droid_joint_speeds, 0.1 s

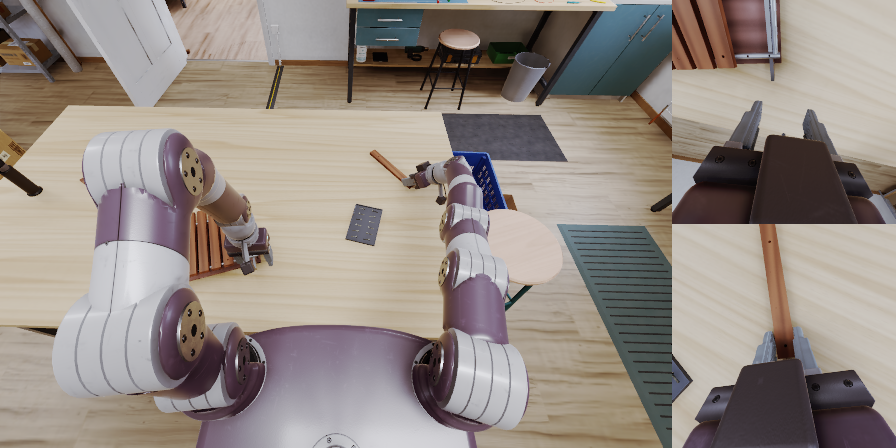R joints 15 98 0 16 44 47 -78, 725 -248 782, 51 40 -76, 61 -79 -1, 28. L joints 7 1 56 101 0 21 0, 346 221 868, -2 0 -100, 11 -99 0, 60. Torso joints 692. Base. Camera 14 1 1556, 55 1 -83, 2 -100 0

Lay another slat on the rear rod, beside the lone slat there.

[-0.01, -0.04, 0.04, 0.01, 0.00, -0.01, 0.00, 0.74, 0.00, 0.00, 0.00, 0.00, 0.00, 0.00, 0.00, 0.36, 0.000, 0.000, 0.000, 0.00]
